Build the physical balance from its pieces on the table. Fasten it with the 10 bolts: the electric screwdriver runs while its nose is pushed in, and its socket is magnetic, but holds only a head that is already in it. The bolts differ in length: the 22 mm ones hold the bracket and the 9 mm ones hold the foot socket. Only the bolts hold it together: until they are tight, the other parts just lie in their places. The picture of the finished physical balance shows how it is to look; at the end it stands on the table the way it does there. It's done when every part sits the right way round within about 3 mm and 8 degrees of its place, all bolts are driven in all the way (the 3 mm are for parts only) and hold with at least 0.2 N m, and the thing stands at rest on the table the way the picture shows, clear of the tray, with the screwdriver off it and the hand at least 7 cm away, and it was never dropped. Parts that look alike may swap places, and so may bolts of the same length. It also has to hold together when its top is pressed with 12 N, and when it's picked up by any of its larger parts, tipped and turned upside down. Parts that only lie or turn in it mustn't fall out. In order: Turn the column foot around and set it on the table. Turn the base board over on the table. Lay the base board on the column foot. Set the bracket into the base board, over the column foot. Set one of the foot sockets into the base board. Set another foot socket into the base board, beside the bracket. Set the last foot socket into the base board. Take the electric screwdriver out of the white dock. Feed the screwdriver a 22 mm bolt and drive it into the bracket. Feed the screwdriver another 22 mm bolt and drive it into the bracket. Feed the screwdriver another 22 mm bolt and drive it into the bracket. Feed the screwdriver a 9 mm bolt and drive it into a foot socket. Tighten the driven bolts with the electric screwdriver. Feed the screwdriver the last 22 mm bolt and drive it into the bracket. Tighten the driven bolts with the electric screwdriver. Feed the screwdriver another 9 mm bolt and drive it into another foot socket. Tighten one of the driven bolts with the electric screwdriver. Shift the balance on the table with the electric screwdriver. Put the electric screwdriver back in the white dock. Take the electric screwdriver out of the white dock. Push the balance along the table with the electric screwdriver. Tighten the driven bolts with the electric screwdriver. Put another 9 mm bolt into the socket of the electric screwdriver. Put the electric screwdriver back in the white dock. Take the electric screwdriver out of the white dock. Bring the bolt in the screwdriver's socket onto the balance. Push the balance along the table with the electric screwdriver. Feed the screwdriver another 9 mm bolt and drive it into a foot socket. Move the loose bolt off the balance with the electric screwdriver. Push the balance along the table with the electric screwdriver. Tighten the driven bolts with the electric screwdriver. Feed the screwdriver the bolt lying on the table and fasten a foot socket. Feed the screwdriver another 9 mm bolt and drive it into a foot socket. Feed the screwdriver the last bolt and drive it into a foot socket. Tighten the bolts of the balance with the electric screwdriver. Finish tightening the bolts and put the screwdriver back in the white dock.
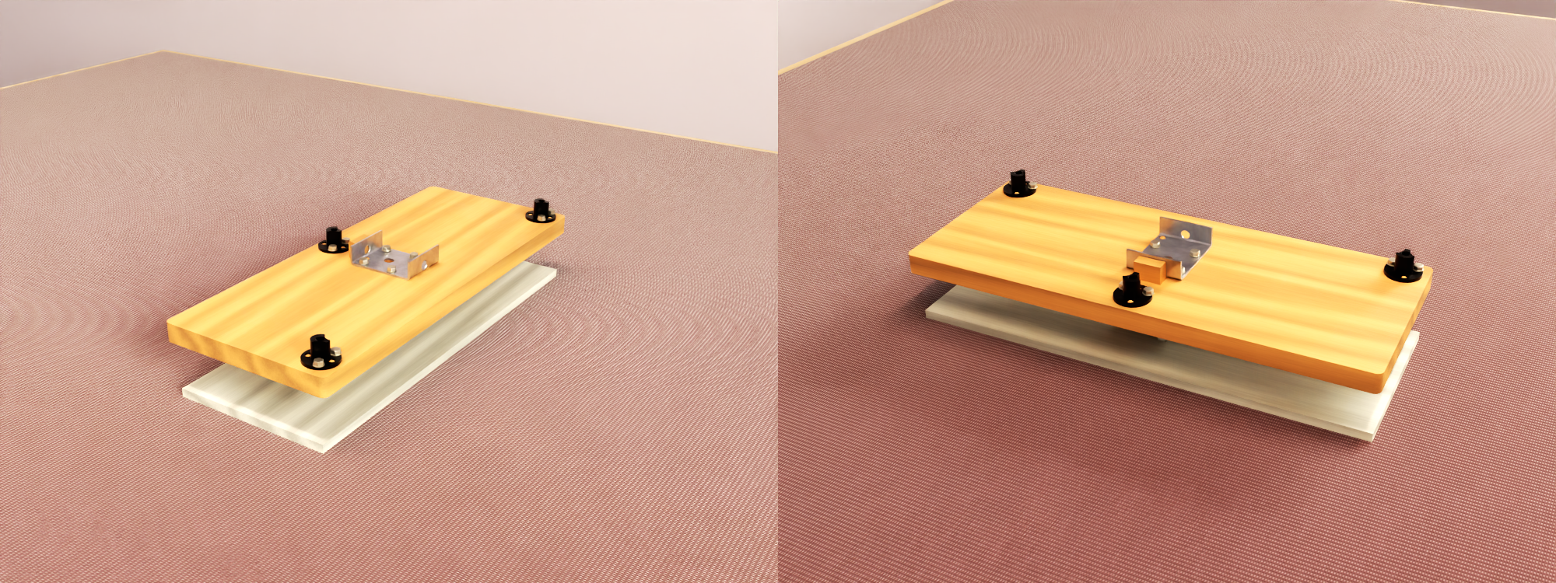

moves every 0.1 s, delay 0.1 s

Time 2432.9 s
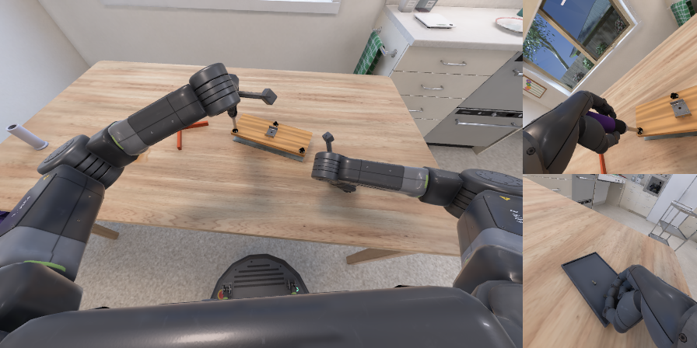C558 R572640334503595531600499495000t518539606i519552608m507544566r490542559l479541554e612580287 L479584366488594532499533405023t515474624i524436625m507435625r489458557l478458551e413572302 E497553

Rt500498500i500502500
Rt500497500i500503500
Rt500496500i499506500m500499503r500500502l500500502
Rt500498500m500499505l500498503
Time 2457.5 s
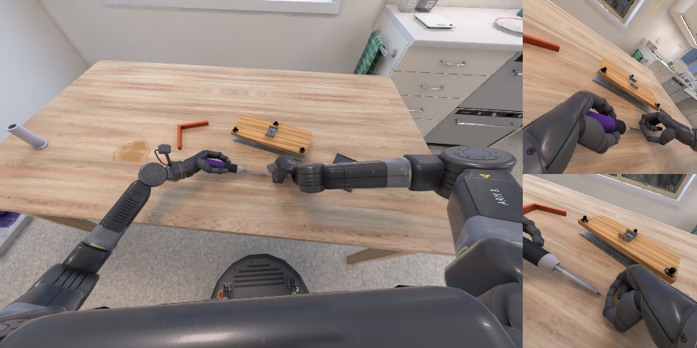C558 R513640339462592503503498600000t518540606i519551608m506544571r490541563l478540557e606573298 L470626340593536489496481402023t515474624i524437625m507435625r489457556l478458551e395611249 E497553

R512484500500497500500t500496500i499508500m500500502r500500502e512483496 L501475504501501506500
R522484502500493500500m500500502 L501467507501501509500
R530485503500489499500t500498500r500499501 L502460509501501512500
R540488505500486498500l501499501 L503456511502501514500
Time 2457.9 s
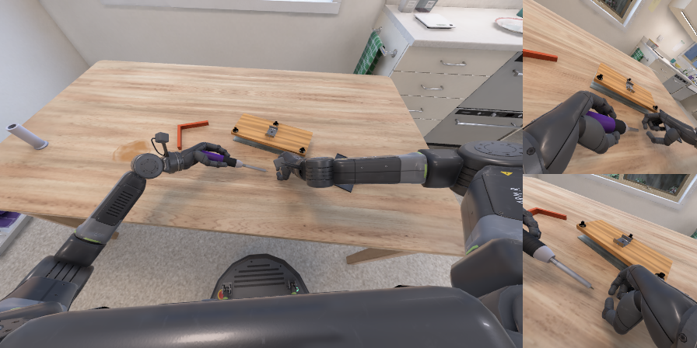C558 R518635339462592501499498600000t518536606i518558608m506544573r490541565l478540559e610567296 L470618342590543489496481402022t515473624i524437625m506435624r489457556l478458551e393608254 E497553

R548492505500483498500 L503454511502501516500
R551496505500482499500e526467474 L502457513502501516500
R547497505501482499500 L502461514502501516500
R542497505501484499500 L502467515501502515500
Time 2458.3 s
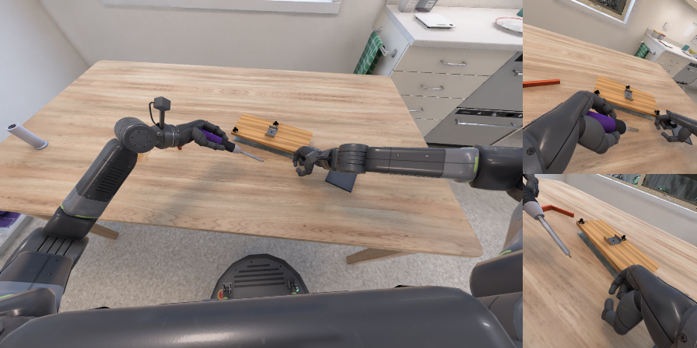C558 R536632341465593493477499597002t518535606i518559608m506544574r490540566l479539560e622556285 L471601347579561489499483401022t515473624i524437625m506435624r489457556l478458551e391599267 E497553

R531498503500487499500 L501475513501501512500
R522498502500492500500 L501483510501501509500
R516498501500494499500 L500488508501501507500
R515499502501495499500 L499488508501501507500
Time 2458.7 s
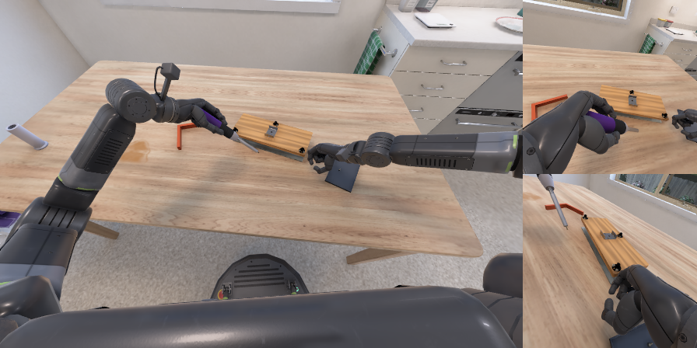C558 R550631342467594487459498591002t518535606i518559608m506544574r490540566l479539560e623541283 L471592353566575489500485401022t515473624i524437625m506435624r489457556l478458551e394589281 E497553

R515499502501494499500 L500488508501500507500
R515500501500494499500 L500488509501500507500
R516499500500493500500 L501488510501501507500
R525499503500490499500 L501485519502501513500
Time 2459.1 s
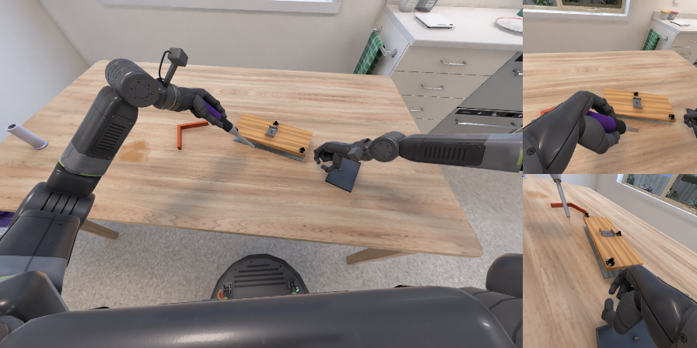C558 R557631343469594485452498588002t518535606i518559608m506544574r490540566l479539560e627546278 L471588357558581489501486401022t515473624i524437625m506435624r489457556l478458551e397584287 E497553

R538499504500486499500 L501481531503501521500
R543498505501484499500 L502479539503502526500
R539498505501485499500 L504482541503502527500
R528498504501488499500 L503487537503502525500
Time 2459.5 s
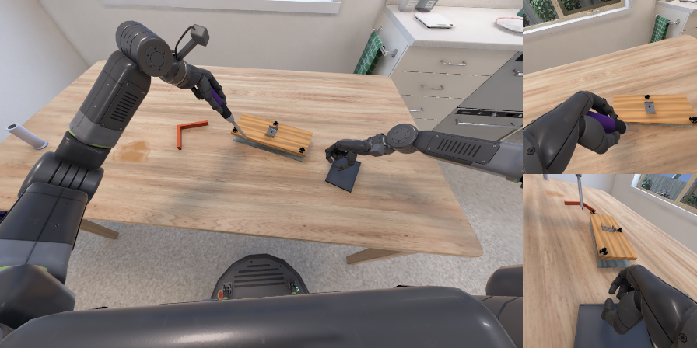C558 R569631345473594481439498579002t518535606i518559608m506544574r490540566l479539560e629552274 L471583368537592491502489401022t515474624i524437625m506435624r489457556l478458551e405574298 E497553

R518498502501492499500 L502493531503502522500
R509498500 L501500523503501517500
L501504515502501512500
R500498499500500500500 L500506508502500507500
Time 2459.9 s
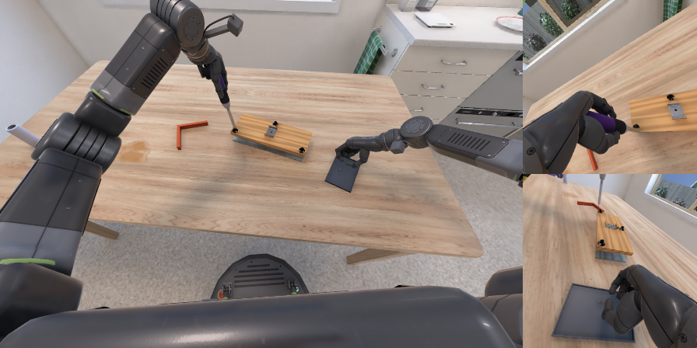C558 R578631346476595479430498571002t518535606i518559608m506544574r490540566l479539560e629554273 L471580381507599493502493400022t515474624i524436625m506435624r489457556l478458551e418562307 E497553

L500506503501500503500
L499505500
L499503499
hold
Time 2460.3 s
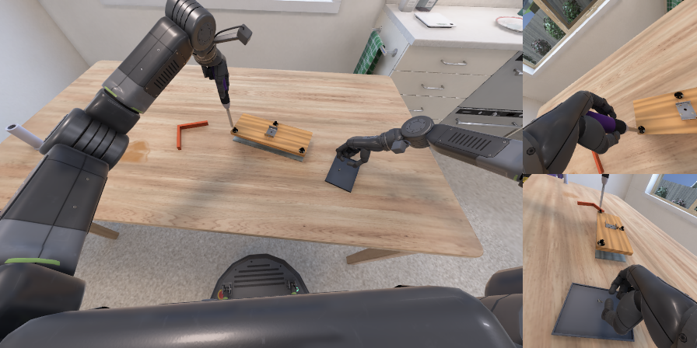C558 R578631346476595479430498571002t518535606i518559608m506544574r490540566l479539560e629554273 L471583384501600494502494400022t515474624i524436625m506435624r489457556l478458551e420562308 E497553

R499499499 L499499499
hold
Lm500509497
hold
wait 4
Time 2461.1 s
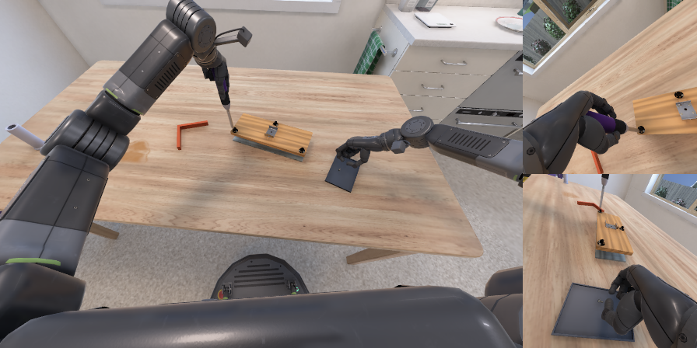C558 R578631346476595479430498571002t518535606i518559608m506544574r490540566l479539560e629554273 L471584384501600494502494400022t515474624i524436625m507435625r489457556l478458551e420562308 E497553

hold
hold
hold
hold
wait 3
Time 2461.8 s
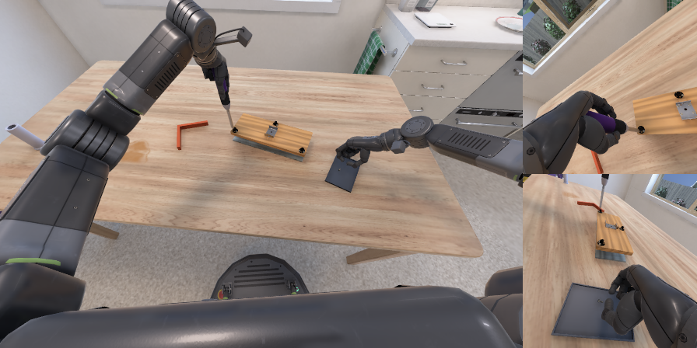C558 R578631346476595479430498571002t518535606i518559608m506544574r490540566l479539560e629554273 L471584384501600494502494400022t515474624i524436625m507435625r489457556l478458551e420562308 E497553

hold
hold
hold
Lt502477492
hold
hold
hold
hold
Lt502477493
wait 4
L498500498
L498501498
L498502498
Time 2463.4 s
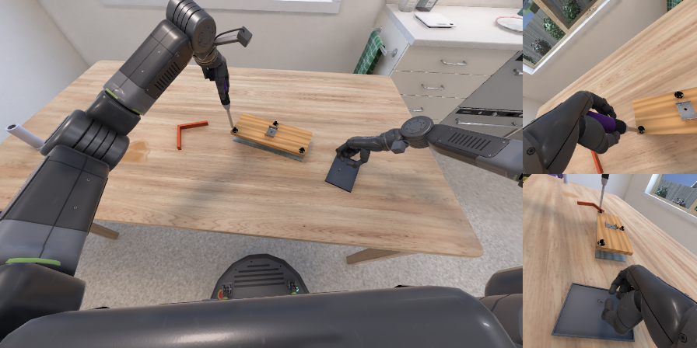C558 R578631346476595479430498571002t518535606i518559608m506544574r490540566l479539560e629554273 L471584384501600494502494400023t515474624i524437625m507435625r489457556l478458551e420563307 E497553

L499501499e499498500
L499500499
hold
L499498498
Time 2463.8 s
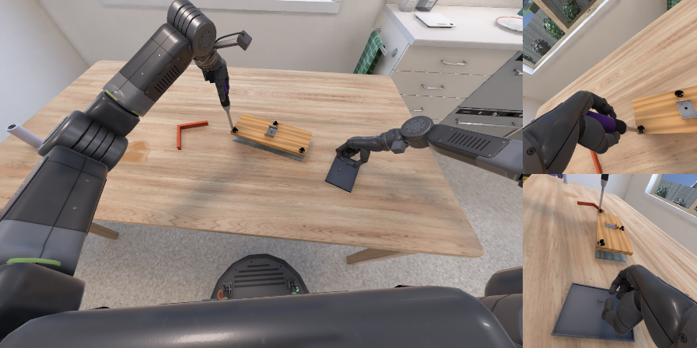C558 R578631346476595479430498571002t518535606i518559608m506544574r490540566l479539560e629554273 L471585384501600494502494400023t515474624i524437625m507435625r489457556l478458551e419562307 E497553

hold
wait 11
Lt501477492
hold
hold
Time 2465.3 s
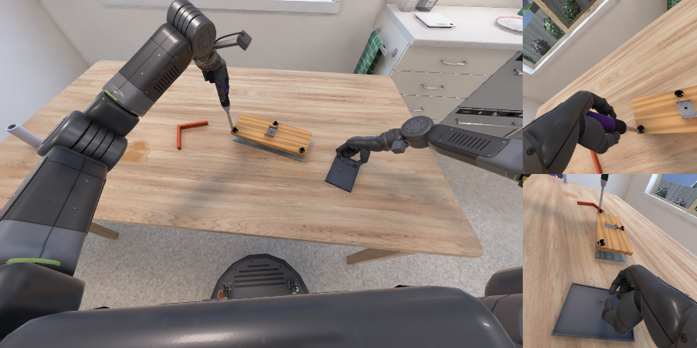C558 R578631346476595479430498571002t518535606i518559608m506544574r490540566l479539560e629554273 L471585384501600494502494400022t515474624i524437625m507435625r489457556l478458551e419562307 E497553

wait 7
Lt502477492i498511496
hold
hold
Li498512497
hold
L500498500
hold
hold
hold
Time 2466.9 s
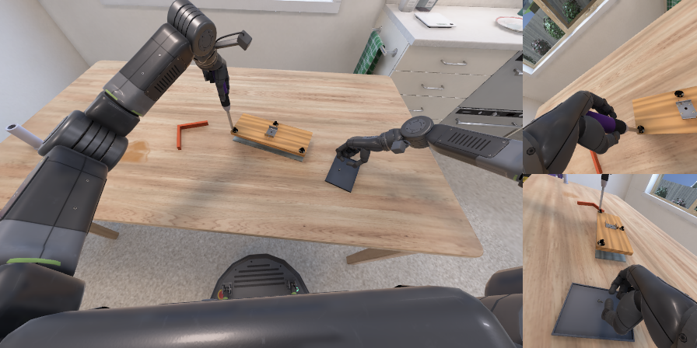C558 R578631346476595479430498571002t518535606i518559608m506544574r490540566l479539560e629554273 L471585384501600494502494400022t515474624i524436625m507435625r489457556l478458551e420562307 E497553

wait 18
Lt503477493
hold
hold
hold
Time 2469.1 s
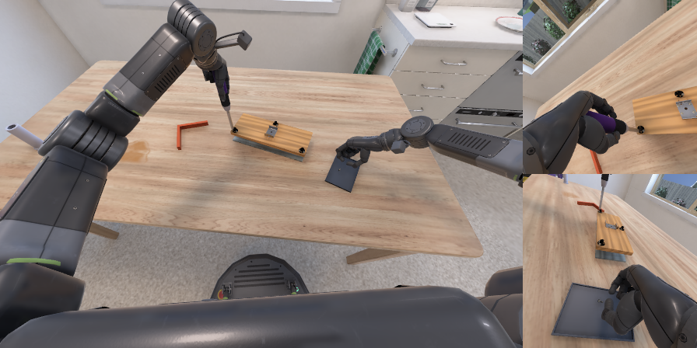C558 R578631346476595479430498571002t518535606i518559608m506544574r490540566l479539560e629554273 L471585384501600494502494400023t515474624i524436625m507435625r489457556l478458551e419562307 E497553

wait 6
L499499499
L499500498t502477492
L499501498
hold
L500499499
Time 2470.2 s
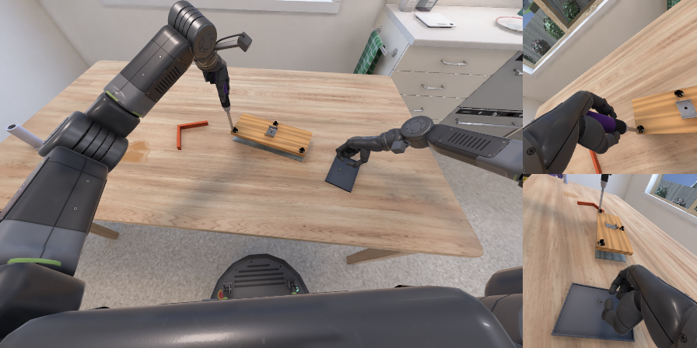C558 R578631346476595479430498571002t518535606i518559608m506544574r490540566l479539560e629554273 L471586384501600494502494400023t515474624i524436625m507435625r489457556l478458551e419563307 E497553

L500499499
hold
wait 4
L499499499
L499500499
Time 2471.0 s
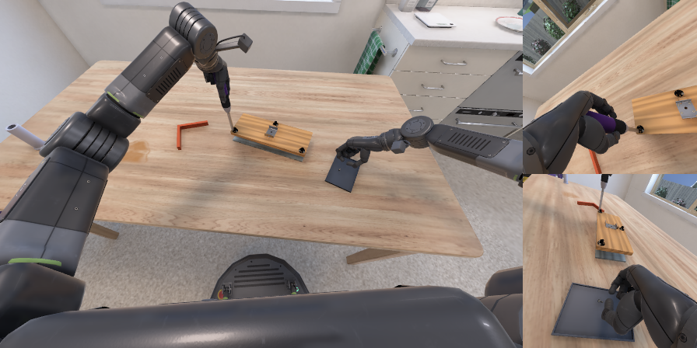C558 R578631346476595479430498571002t518535606i518559608m506544574r490540566l479539560e629554273 L471587384501600494502494400022t515474624i524436625m507435625r489457556l478458551e419563307 E497553

L499501499
L498500499
hold
Li498512496
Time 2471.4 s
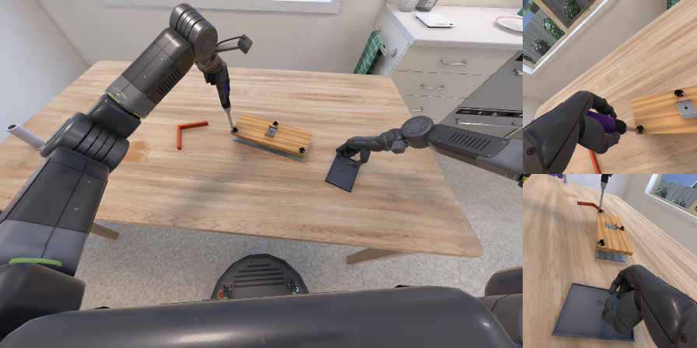C558 R578631346476595479430498571002t518535606i518559608m506544574r490540566l479539560e629554273 L471587384501600494502494400022t515474624i524436625m507435625r489457556l478458551e419563307 E497553

L499500499
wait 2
L499503499t503471490i497515495m499512495
L500507499t503470488i497516494m499513494
L499509499t503469488
L499509499
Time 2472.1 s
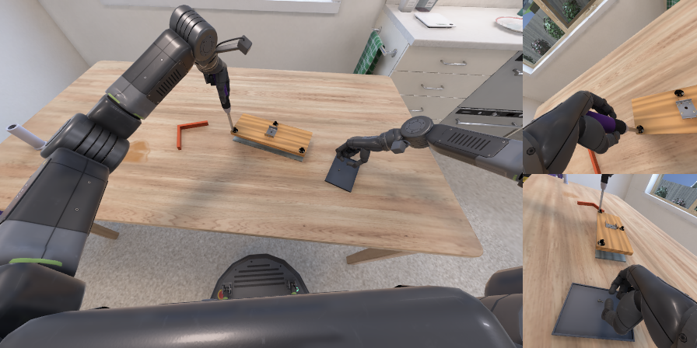C558 R578631346476595479430498571002t518535606i518559608m506544574r490540566l479539560e629554274 L471588384501600494502494400022t515474624i524437625m506436624r489457556l478458551e419564307 E497553

L499509499
L499508498
hold
Lm500512495
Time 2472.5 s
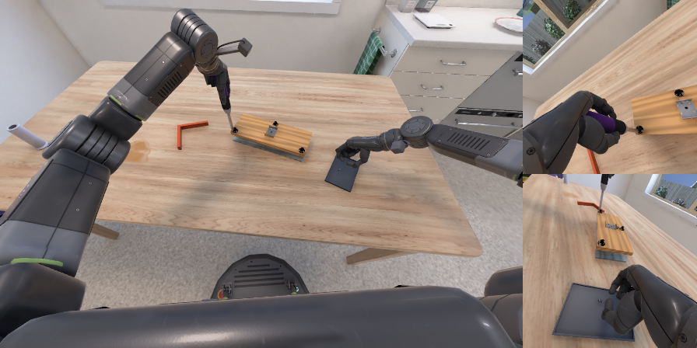C558 R578631347476595479430498571002t518535606i518559608m506544574r490540566l479539560e629554274 L471589385501600495502495400022t515474624i524437625m506436624r489457556l478458551e419564308 E497553

hold
hold
L499508499
L499509499
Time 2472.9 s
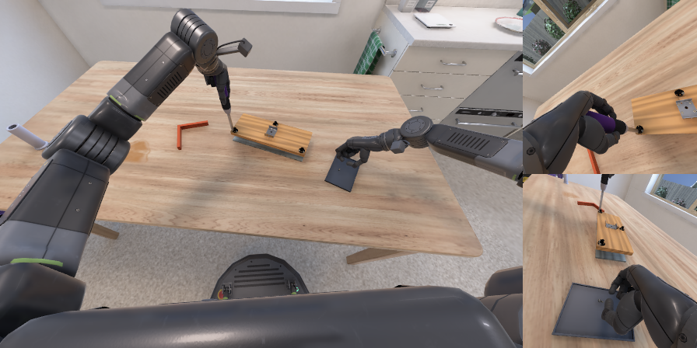C558 R578631347476595479430498571002t518535606i518559608m506544574r490540566l479539560e628554274 L471589385501600495502495400022t515474624i524437625m507436624r489457556l478458551e419564307 E497553

hold
L499510499
hold
hold
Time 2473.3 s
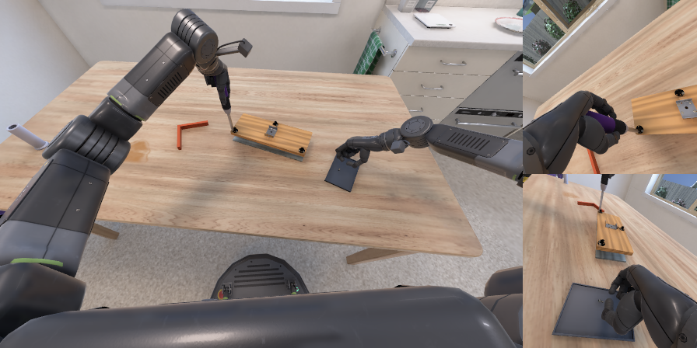C558 R578631347476595479430498571002t518535606i518559608m506544574r490540566l479539560e628554274 L471589385501600495502495400022t515474624i524437625m507436624r489457556l478458551e419565308 E497553

hold
L499510498
hold
L498511499
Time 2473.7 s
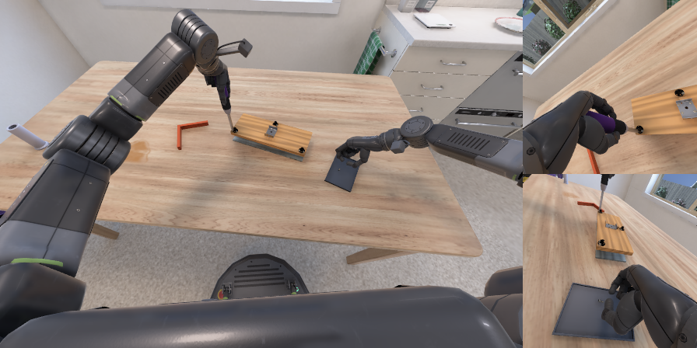C558 R578631347476595479430498571002t518535606i518559608m506544574r490540566l479539560e628554274 L471589385501600495502495400022t515474624i524437625m507436624r489457556l478458551e419565308 E497553

hold
hold
Li498515495m499513495
hold
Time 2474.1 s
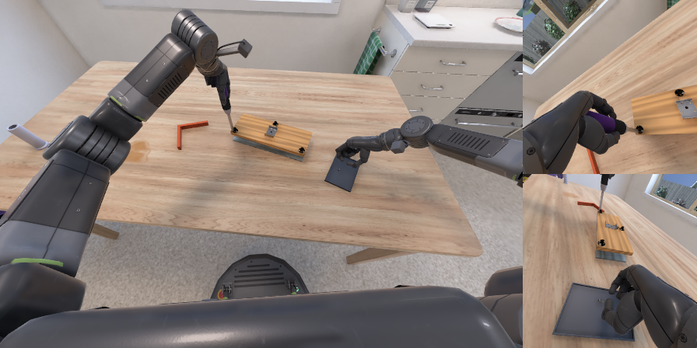C558 R578631347476595479430498571002t518535606i518559608m506544574r490540566l479539560e628554274 L471589385501600495502495400022t515474624i524437625m507436624r489457556l478458551e419565308 E497553

hold
hold
hold
L499511498
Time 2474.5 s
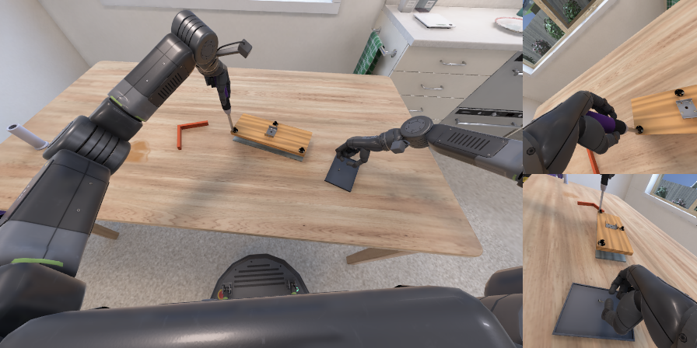C558 R578631347476595479430498571002t518535606i518559608m506544574r490540566l479539560e628554274 L471589385501600495502495400022t515474624i525438625m506436624r489457556l478458551e419565308 E497553

hold
hold
hold
hold
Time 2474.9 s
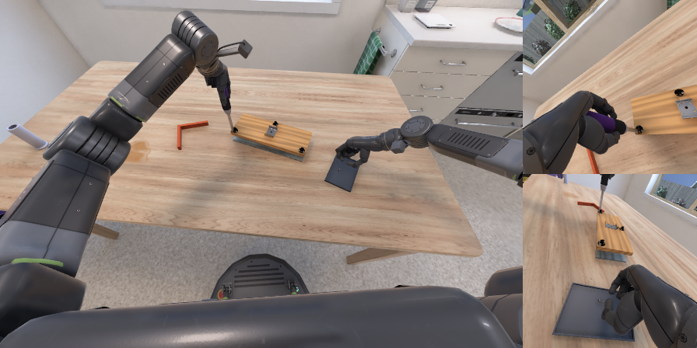C558 R578631347476595479430498571002t518535606i518559608m506544574r490540566l479539560e628554274 L471589385501600495502495400022t515474624i525437625m506436624r489457556l478458551e419565308 E497553

hold
hold
hold
hold
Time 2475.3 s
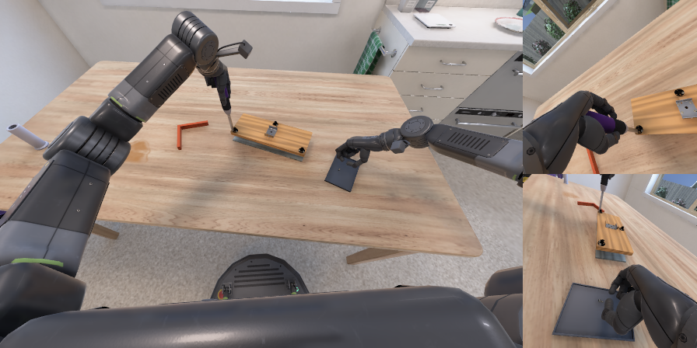C558 R578631347476595479430498571002t518535606i518559608m506544574r490540566l479539560e628554274 L471589385501600495502495400022t515474624i525438625m506436624r489457556l478458551e419565308 E497553

hold
hold
L499510499t495471489i496515494
Lt484483493i497514494m500514493
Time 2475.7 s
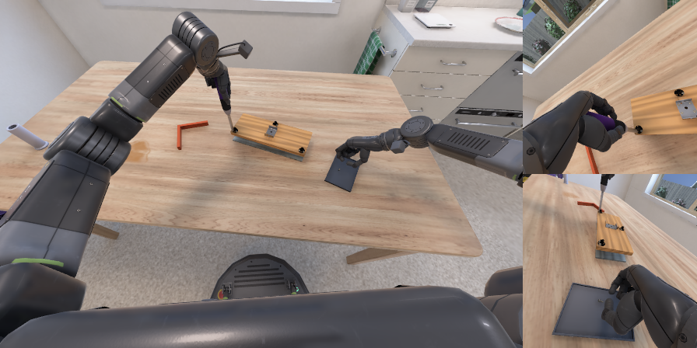C558 R578631347476595479430498571002t518535606i518559608m506544574r490540566l479539560e628554274 L471590385502600495503495400010t530463621i524440625m506437624r489458556l478458551e419565307 E497553

Lt482485494
L496510498t482484493i498512495
L496511498t481483493r501499500
Lt480483493m499513494
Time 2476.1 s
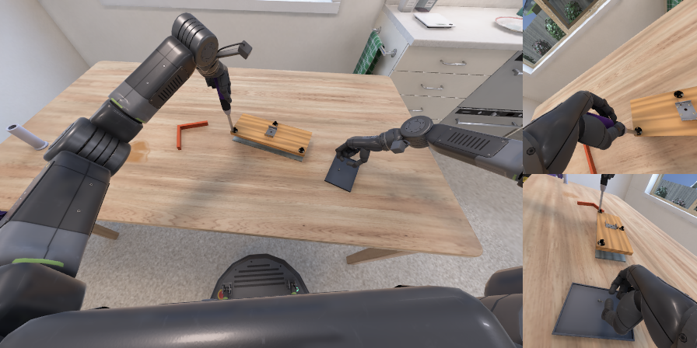C558 R578631346476595479430498571002t518535606i518559608m506544574r490540566l479539560e628554274 L471590385503600496502496400009t529464621i523441624m507437624r489458556l478458551e419566307 E497553

Lt479483492
Lt491481492i498511496m499511495
hold
hold
